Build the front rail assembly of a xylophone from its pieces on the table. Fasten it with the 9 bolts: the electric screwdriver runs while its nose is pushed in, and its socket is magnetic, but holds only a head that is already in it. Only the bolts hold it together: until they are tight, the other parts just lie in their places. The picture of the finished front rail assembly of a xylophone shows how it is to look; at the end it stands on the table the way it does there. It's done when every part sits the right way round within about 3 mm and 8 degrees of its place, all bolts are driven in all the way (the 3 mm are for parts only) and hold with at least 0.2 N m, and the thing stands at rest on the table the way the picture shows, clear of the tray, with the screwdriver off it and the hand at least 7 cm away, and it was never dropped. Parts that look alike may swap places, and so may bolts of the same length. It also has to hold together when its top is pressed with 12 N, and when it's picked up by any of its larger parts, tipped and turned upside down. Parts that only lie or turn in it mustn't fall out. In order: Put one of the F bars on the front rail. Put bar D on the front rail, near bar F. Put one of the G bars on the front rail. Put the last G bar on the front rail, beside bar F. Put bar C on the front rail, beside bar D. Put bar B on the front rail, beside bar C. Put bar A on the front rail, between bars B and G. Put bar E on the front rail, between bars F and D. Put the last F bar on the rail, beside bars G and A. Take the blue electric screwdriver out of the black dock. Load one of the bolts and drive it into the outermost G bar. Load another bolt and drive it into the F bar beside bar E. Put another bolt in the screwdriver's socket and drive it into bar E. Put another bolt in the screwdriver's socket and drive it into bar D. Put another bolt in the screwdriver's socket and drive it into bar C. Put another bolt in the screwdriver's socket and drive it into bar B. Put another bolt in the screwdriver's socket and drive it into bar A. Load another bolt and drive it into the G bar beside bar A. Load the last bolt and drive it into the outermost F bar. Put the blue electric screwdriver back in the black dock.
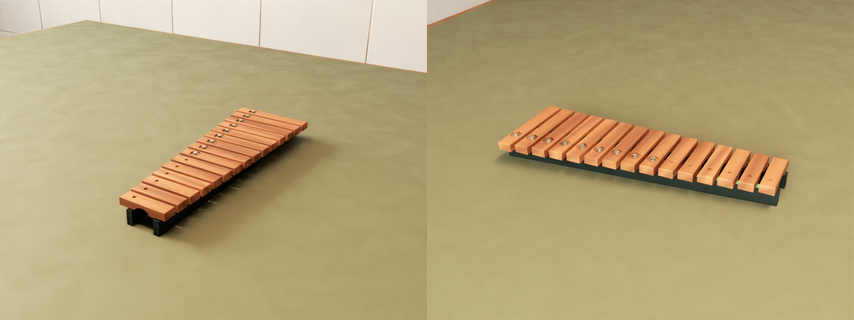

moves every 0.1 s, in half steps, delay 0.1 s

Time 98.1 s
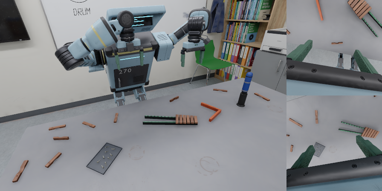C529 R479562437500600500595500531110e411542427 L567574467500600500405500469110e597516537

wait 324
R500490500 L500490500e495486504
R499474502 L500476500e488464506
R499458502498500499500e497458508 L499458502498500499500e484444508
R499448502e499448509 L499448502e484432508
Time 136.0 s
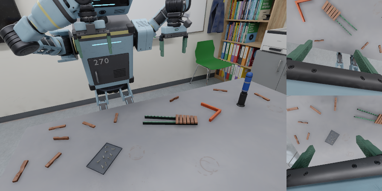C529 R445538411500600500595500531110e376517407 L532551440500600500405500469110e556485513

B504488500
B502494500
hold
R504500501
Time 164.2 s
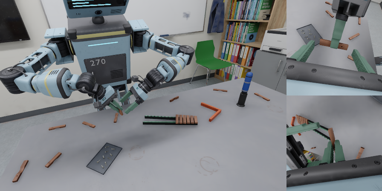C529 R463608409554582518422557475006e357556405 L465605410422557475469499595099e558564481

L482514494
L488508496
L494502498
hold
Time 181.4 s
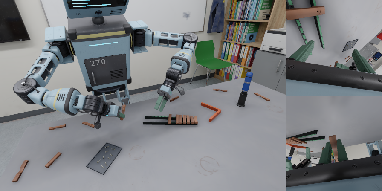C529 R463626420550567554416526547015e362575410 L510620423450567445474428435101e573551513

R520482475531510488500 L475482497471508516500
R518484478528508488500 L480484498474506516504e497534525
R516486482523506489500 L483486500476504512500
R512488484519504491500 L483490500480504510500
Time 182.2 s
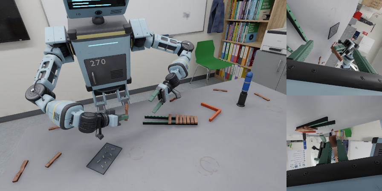C529 R469620412563538567424518562015e369583414 L502614422436535432486407466105e570568525

R515482479526504492500 L478482499473502513500
R519478474533504489500 L478482496471502513500
R522476474535504489500 L476482495471502513500
R526478477535504489500 L469480488471502513500
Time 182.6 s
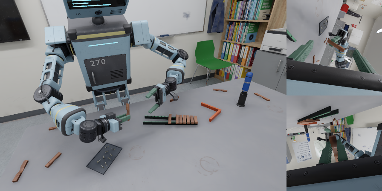C529 R473615406568517572426508567015e380585416 L497610422432514428495401486105e561585532

R532482486531502488500 L464480479471500513500
R534488505523502492500e556510521 L464488471481500509500e442568488
R533492516512502497500 L467494471492500504500
R523496516 L475496477
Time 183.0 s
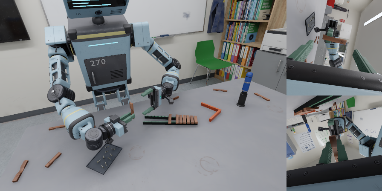C529 R480612406569500572428500569015e391587419 L490607416431499428501400501105e550599530

R513500512 L485500484
R505500506500500500500 L491500491
hold
R500500500
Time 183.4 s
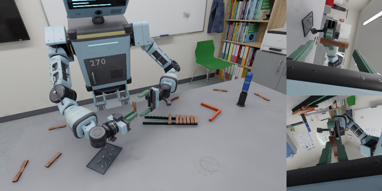C529 R482612408569500572428500569015e391588420 L488607414431499427501400501105e549600527

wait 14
L496500495
L490498490498500499500
L483498483500502497500
L479498478500502497500
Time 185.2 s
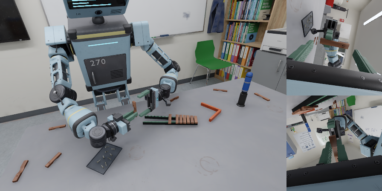C529 R482612408569500572428500569015e392588420 L486607413431499428501400501105e549600524

L478498476
L479498478
L485498484
L490500490
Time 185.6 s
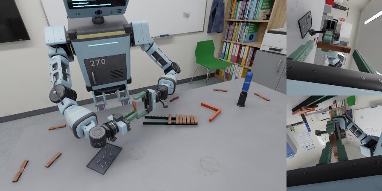C529 R482612408569500572428500569015e392588420 L482606407431499428500400501105e548601518

hold
hold
L500500500500500500475
hold
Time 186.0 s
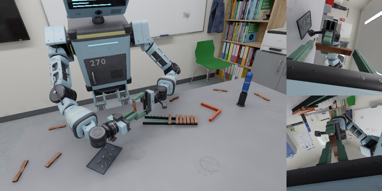C529 R482612408569500572428500569015e392588420 L481607407431499428500400501105e547601518

hold
hold
hold
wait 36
R500500500500500500517
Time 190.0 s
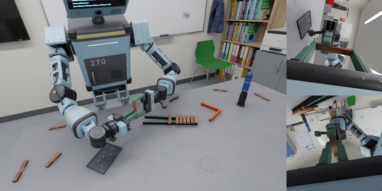C529 R482612408569500572428500569015e392588420 L481607407430499428500400501088e547601518

hold
hold
hold
hold
R496500495 L502500504
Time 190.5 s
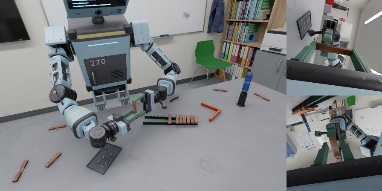C529 R482612408569500572428500569032e392588420 L481607407431499428500400501088e547601518

R490500490 L505500506
R477500481502500504500 L510500507
R461500472502500511500 L515500511503500500500
R440500467502502524500 L521504508508500496500
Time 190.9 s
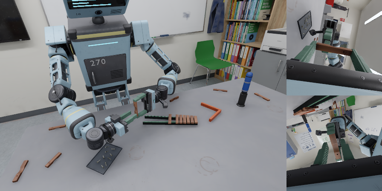C529 R477612404569502572428497569032e389587418 L483607408431500428500400500088e549600520

R426500466506504536500 L528508503515500493500
R412498468509508549500 L532512493523500489500
R403498470509508559504 L535516486529498487500
R408500473507510555500 L534516480531498485500
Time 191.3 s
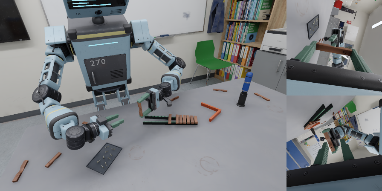C529 R458612397568523569438469572036e369583414 L489609407431516429493401485088e560587515

R420500477508512547500e425462485 L532516476531496485500
R425500478507512545500 L532516476529496484500e533406440
R422502475504514545500 L532516479531496485500
R419504476504518545500 L533518485533496485500e515418449
